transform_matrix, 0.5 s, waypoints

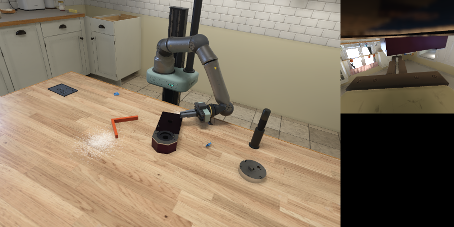R 503 362 63, 64 -77 -10, 77 64 -5, 6. Base. Camera 1335 671 617, -77 -35 -53, -46 89 8
matrix: -0.102 0.765 0.635 0.503 0.049 0.642 -0.765 0.362 -0.994 -0.047 -0.103 0.063; gripper: 0.006
base: 0.000 0.000 0.000

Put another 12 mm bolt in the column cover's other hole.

matrix: -0.102 0.765 0.635 0.503 0.050 0.642 -0.765 0.362 -0.994 -0.047 -0.103 0.063; gripper: 0.021
